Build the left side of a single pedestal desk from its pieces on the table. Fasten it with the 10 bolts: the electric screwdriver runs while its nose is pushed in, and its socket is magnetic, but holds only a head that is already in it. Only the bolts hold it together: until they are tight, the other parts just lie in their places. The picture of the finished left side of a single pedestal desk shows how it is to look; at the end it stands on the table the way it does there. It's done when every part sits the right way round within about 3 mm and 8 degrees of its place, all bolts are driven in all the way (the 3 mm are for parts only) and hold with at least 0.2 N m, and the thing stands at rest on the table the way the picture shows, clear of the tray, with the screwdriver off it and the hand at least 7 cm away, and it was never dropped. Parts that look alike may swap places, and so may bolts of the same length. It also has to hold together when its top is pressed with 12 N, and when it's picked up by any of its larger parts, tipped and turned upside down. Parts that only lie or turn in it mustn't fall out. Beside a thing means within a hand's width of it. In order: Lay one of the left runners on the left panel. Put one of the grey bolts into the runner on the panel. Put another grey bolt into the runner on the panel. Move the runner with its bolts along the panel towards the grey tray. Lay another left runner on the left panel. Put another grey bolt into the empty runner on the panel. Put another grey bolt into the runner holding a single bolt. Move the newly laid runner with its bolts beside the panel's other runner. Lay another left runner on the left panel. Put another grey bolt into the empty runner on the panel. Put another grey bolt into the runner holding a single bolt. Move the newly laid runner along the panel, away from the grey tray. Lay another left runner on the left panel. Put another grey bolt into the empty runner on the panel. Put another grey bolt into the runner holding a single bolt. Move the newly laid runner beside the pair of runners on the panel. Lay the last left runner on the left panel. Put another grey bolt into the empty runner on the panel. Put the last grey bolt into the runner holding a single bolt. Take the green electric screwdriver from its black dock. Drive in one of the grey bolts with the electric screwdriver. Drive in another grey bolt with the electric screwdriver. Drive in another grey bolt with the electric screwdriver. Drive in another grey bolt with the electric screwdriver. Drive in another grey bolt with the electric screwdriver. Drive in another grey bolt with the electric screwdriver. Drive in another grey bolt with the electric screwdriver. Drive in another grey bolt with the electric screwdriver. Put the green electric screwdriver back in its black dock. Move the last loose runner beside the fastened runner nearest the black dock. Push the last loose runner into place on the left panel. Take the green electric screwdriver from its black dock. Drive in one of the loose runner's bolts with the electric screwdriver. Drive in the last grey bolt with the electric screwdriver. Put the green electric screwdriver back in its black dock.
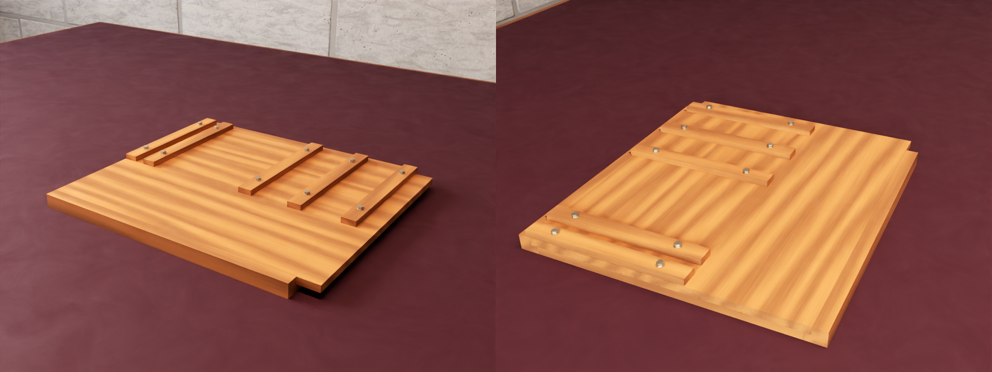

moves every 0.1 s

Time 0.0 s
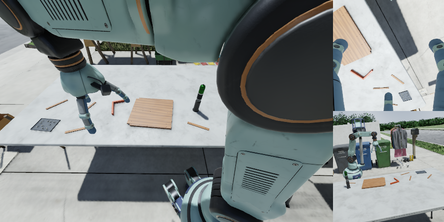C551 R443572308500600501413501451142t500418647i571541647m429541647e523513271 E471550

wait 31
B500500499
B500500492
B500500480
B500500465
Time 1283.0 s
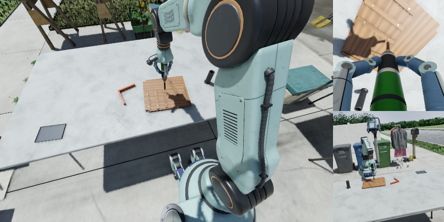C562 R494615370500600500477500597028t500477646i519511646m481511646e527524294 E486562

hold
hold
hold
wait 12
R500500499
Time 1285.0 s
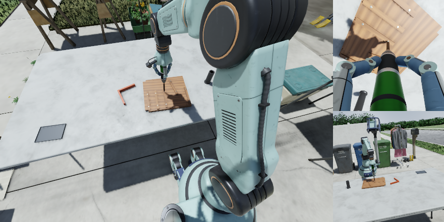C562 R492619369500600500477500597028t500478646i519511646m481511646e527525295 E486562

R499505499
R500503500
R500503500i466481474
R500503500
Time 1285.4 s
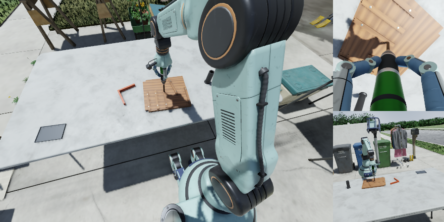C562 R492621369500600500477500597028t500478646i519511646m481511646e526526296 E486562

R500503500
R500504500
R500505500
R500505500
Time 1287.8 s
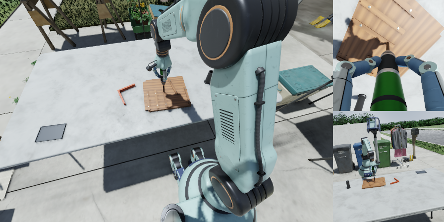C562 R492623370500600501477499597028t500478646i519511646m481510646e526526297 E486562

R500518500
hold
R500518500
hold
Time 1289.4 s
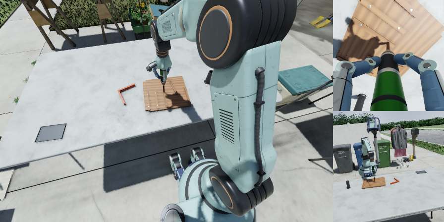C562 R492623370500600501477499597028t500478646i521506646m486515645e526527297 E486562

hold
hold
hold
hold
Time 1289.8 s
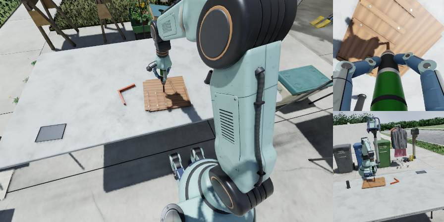C562 R492623370500600501477499597028t500478646i521506646m485515645e526527297 E486562

hold
R499518501t500521490i473488484m522483485
Rt500506498i491496497m507495497
Rt500499500i501501500m499501500
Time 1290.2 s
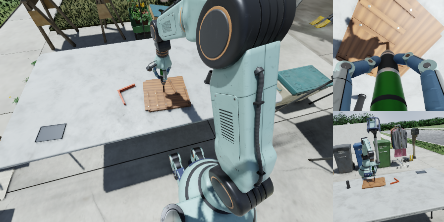C562 R492623370500600501477499597029t500476646i522506646m484515646e525527298 E486562

Rt500497500i503502500m498502500
Rt500496500i505504500m495503500
Rt500493500i506507500m491502500
Rt500494500i503506500m491500501
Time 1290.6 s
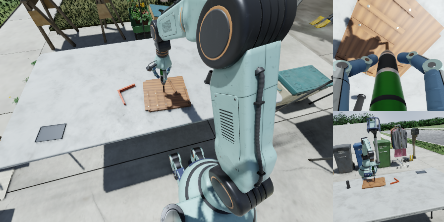C562 R492623370500600501477499597043t500470646i527512646m478517646e526527297 E486562

Rt500498500i501505500
hold
Rm499499500
hold
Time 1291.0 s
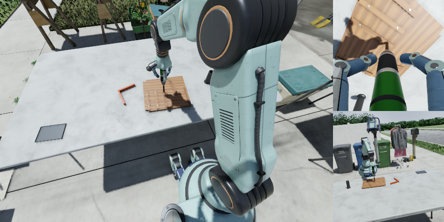C562 R492623370499600501477499597046t500469646i527515646m474516646e526526297 E486562

hold
Rt500504500i496498500m504497500
hold
Rt500504500i496498500m504498500
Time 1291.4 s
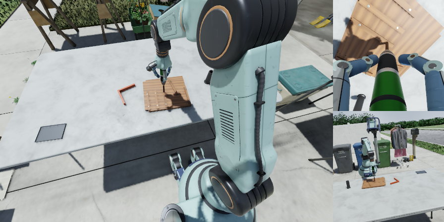C562 R492623370499600501477498597039t500472646i524514646m477513646e526526297 E486562

Rt500504500i496498500m504498500
Rt500504500i496498500m504498500
Rt500499500i496498500m504498500
Rt500499500i496498500m504497500
Ri496498500m500499500
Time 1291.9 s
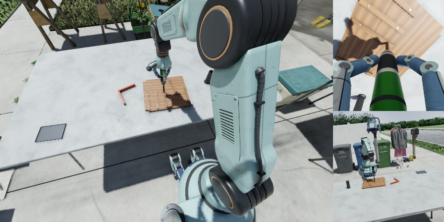C562 R492623370499600501477499597033t500473647i520511647m480512647e526527297 E486562

Rt500508497i492496496m509495496
Rt500520492i479488488m522487487
Rt500529486i468482477m533481476
R501518499t500529484i467481475m534480474
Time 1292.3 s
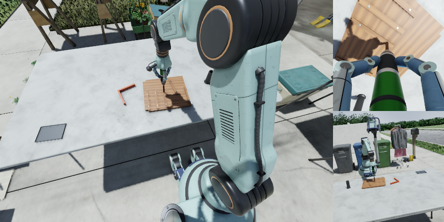C562 R492623370499600501477499597028t500476646i518510646m482511646e526526297 E486562

hold
hold
hold
hold
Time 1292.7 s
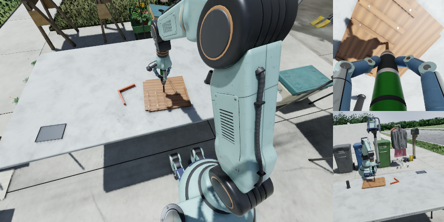C562 R492623370499600501477499597028t500476646i518510646m482511646e526526297 E486562

Rm533480474
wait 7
R500516500
R500512500
R500508501499500500500
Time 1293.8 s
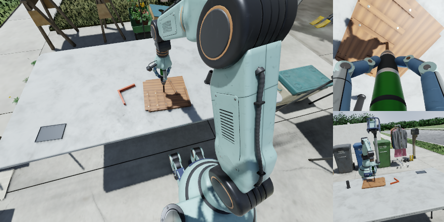C562 R492623370499600501477499597028t500476646i518510646m482511646e526526297 E486562

R501502501499500501500
R505499502498500503500
R512500504498500508500
R517501504497500512500
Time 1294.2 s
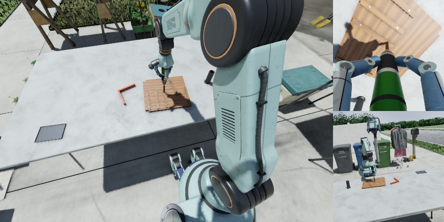C562 R494623371493600498477500597028t500476646i518510646m482511646e529526297 E486562

R518501504497500513500
R518503504497500513500
R518504505497500513500
R518505505497500513500
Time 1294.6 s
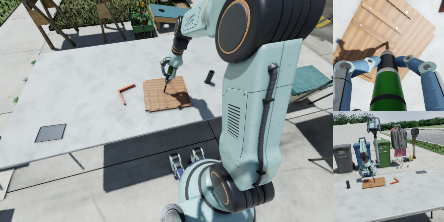C562 R502623372473596494477500597028t500476646i518510646m482511646e535526299 E486562

R517504504497500512500
R513501503498500509500i467482475
R507496502499500505500
R508490501501500499500
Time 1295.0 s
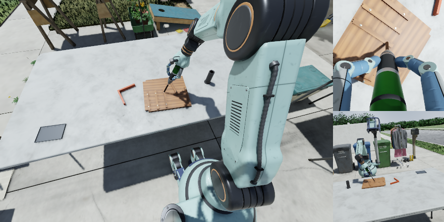C562 R507624373460591491477500597028t500476646i518511646m482511646e540528302 E486562

R518488501502500491500
R531487502503501485500
R542486504505501480500i468481475
R545486505505500478500
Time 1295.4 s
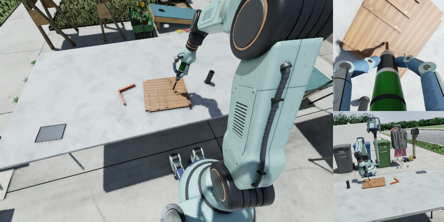C562 R520619375479598496478499597028t500476646i518511646m482511646e541524297 E486562

R539488504504500481500
R527492503503500486500
R513495501
hold
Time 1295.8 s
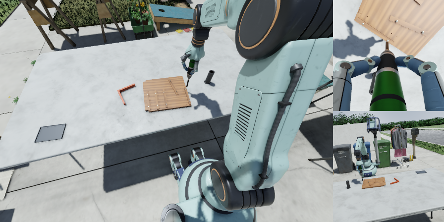C562 R532615376499600500477500597028t500476646i518510646m482511646e541522295 E486562

hold
hold
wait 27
R500499500
R499502500
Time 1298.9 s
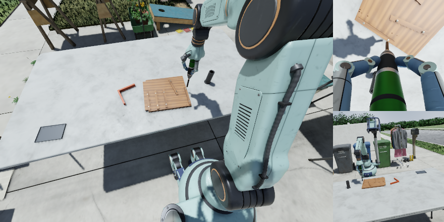C562 R532615376499600500477500597028t500476646i518510646m482511646e541522295 E486562

R498505500
R498507500
R497508500
R497508500
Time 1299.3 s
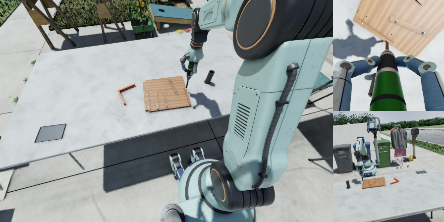C562 R531619376499600500477500597028t500476646i518510646m482511646e540523296 E486562

R499505500
R500503499
R500503499
R500503500
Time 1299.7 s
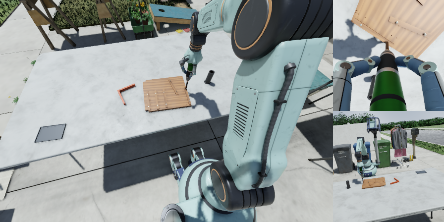C562 R531621376499600500477500597027t500476646i518510646m482511646e540523297 E486562

R500503500
R500504500
R500505500
R500505500
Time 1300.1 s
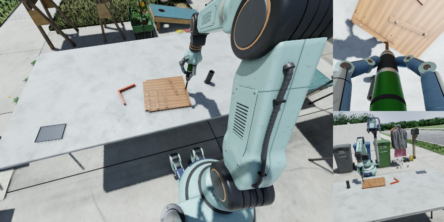C562 R531622376499600500477500597027t500476646i518510646m482511646e540524297 E486562

R500506500
R500506500
R500506500
R500507500
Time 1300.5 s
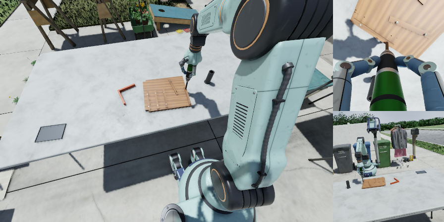C562 R531622376499600500477500597027t500476646i518510646m482511646e540524298 E486562

R500508500
hold
R500509500
R500510500
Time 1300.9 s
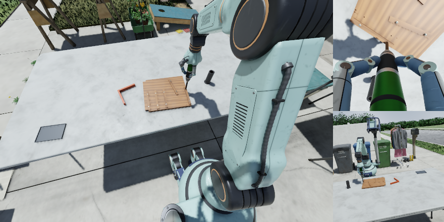C562 R531622377499600500477500597027t500476646i518510646m482511646e540524298 E486562

hold
R500511500
R500512500
hold
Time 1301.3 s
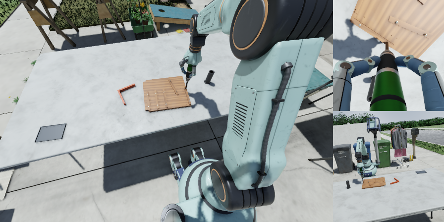C562 R531623377499600500477499597027t500476646i518510646m482511646e540524298 E486562

R500513500
R500514500
R500515500
hold
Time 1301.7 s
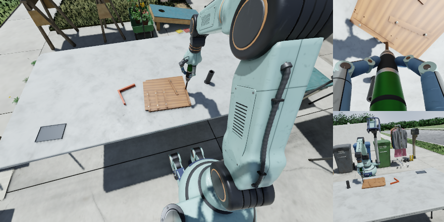C562 R531623377499600500477499597027t500476646i518510646m482511646e540524298 E486562

R500516500
R500517500
hold
R500518500
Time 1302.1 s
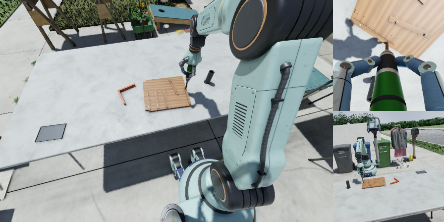C562 R531623377499600500477499597027t500476646i518510646m482511646e540524299 E486562

hold
R500519500
hold
hold
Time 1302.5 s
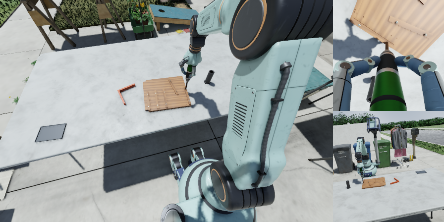C562 R531623377499600501477499597027t500476646i518510646m482511646e540524299 E486562

hold
hold
hold
hold
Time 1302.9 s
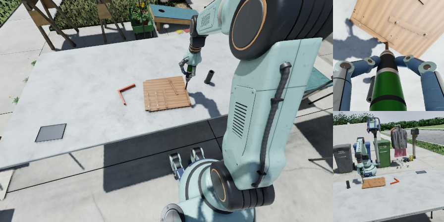C562 R531623377499600500477499597027t500476646i518510646m483511646e540524299 E486562

hold
hold
hold
hold
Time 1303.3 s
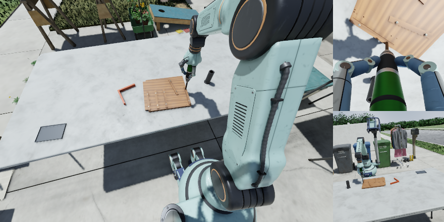C562 R531623377499600500477499597027t500476646i518510646m483511646e540524299 E486562

hold
hold
R499517500m529478475
hold
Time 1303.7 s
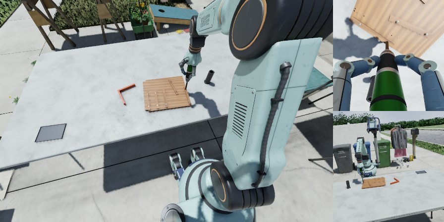C562 R531623377500600501477499597027t500476646i520508646m484512646e540524299 E486562

hold
hold
hold
hold
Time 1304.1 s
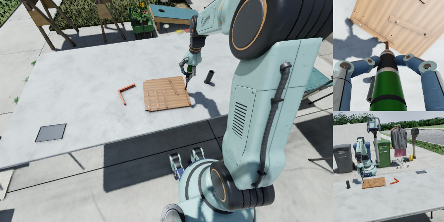C562 R531623377499600501477499597027t500476646i520509646m484512646e540524299 E486562

hold
hold
hold
hold
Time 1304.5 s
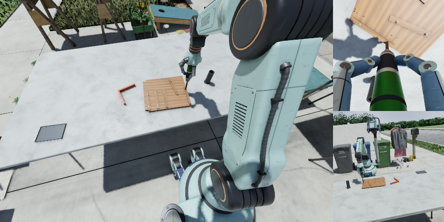C562 R531623377499600501477499597027t500476646i520509646m484512646e540524299 E486562

R499514500
R500510500
R501505501
R502500502499500501500
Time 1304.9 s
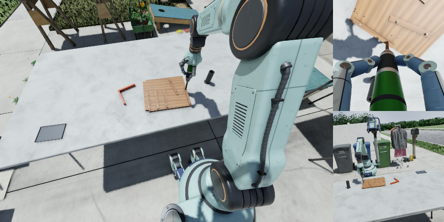C562 R531623377499600500477500597027t500476646i520509646m484512646e540524298 E486562

R505498505497500504500
R510499509494500507500
R513501512492500509500
R514502513491500510500
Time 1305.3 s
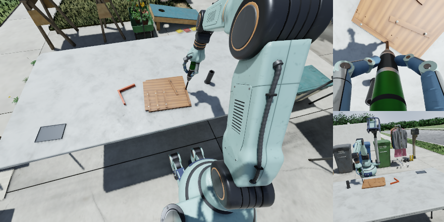C562 R535622379490599491477506597027t500476646i520509646m484512646e543529304 E486562

R513503513491500510500
R513503513491500510500
R513504513492500510500
R512504512492500509500
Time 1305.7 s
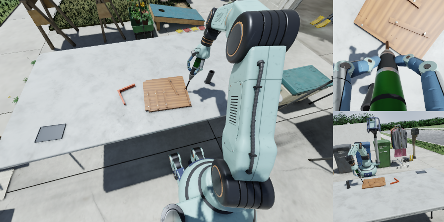C562 R540624384476594478475516596027t500476646i519509646m484512646e550541315 E486562

R509500508494500506500
R505495504497500503500
R505488502501500500500
R509480503505500496500
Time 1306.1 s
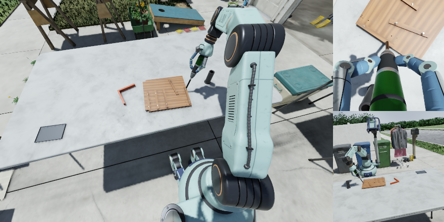C562 R543622387471592473475519595027t500476646i519509646m484512646e553547319 E486562

R517470504509500491500
R525461505512501488500
R528458507514501486500
R529458508514500485500
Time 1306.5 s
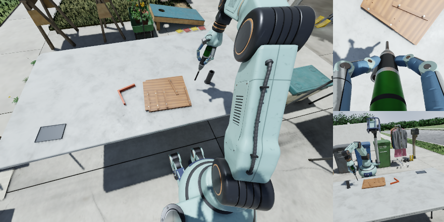C562 R553607390486599490477507597027t500476646i519509646m484512646e552536310 E486562

R533467510511500489500
R540479513507500493500
R541491513
R535497511501500499500
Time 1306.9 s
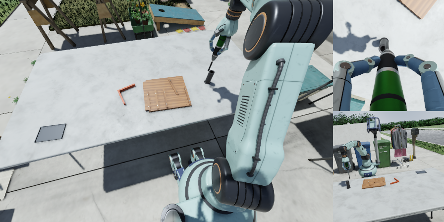C562 R570597396497600501477499597027t500476646i519509646m484512646e556535309 E486562

R522499506
R508499501t500528485
hold
hold
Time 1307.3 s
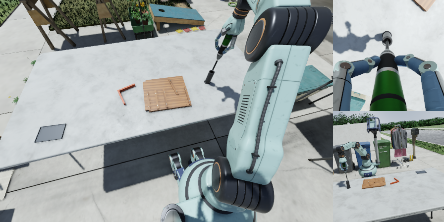C562 R575597397498600501477498597027t500476646i519509646m484512646e559537311 E486562

hold
hold
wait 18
Ri467482476
hold
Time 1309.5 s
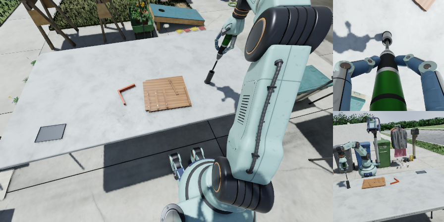C562 R575597397498600502478498597027t500476646i519509646m484512646e559537311 E486562

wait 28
Rm531479474
R500501500
R500506500
R500513500
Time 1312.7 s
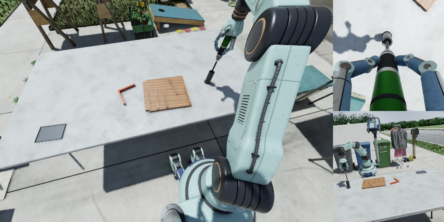C562 R575600397498600501477498597027t500476646i520509646m484512646e559537311 E486562

R500522501
R500530501
R500533500
R500531500
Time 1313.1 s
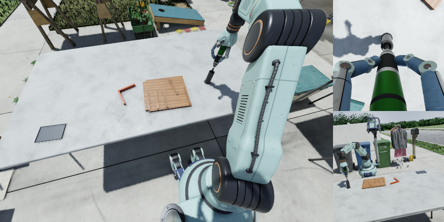C562 R575613397498600501477498597027t500476646i520509646m484512646e559538312 E486562

R500526500
R500520500
R500513500
R500510499500500499500
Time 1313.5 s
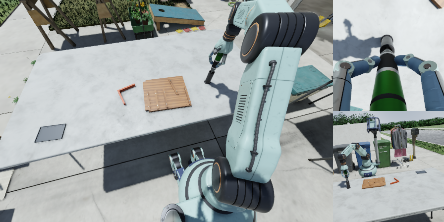C562 R575622397498600501477498597027t500476646i520509646m484512646e559540313 E486562

R500507499
R500505500
R500505500
R500504500
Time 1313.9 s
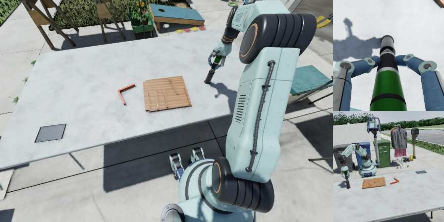C562 R575625397499600501477498597027t500476646i520509646m484512646e559541314 E486562

R500502499
R500501499
Rm531478474
hold
Ri466483475
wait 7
R500500500t500515494i481490490m517488490
